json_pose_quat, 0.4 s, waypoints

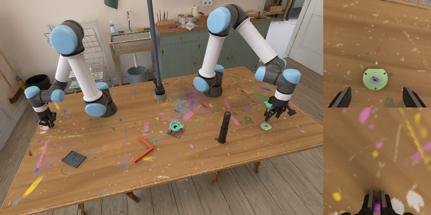R 135 -792 26, -6 -7 -100, 73 -68 0, 8. L 533 567 102, 1 -1 -100, 18 -98 1, 76. Camera 1172 -193 853, -77 13 -63, 21 98 -6
{"right": {"position": [0.135, -0.792, 0.026], "rotation": [0.019, 0.916, 0.398, -0.041], "gripper": 0.008}, "left": {"position": [0.533, 0.567, 0.102], "rotation": [0.007, 0.996, 0.089, 0.003], "gripper": 0.076}}

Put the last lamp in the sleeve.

{"right": {"position": [0.147, -0.778, 0.051], "rotation": [0.020, 0.916, 0.400, -0.038], "gripper": 0.006}}
